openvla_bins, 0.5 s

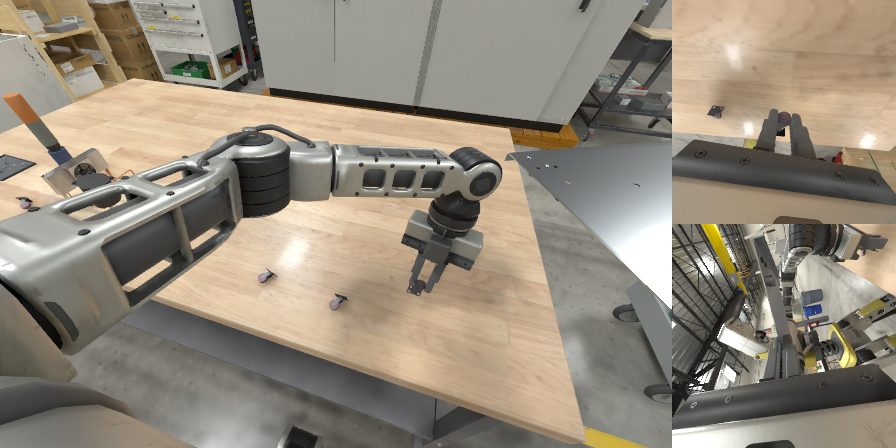R 413 -18 220, -100 2 -1, 0 69 72, 1. L 155 103 491, -15 83 54, 87 36 -32, 18. Base. Head 18 46. Camera 494, 0 -69 -72

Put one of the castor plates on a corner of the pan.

128 128 128 128 128 128 0 118 126 76 89 95 113 21 128 128 128 128 128
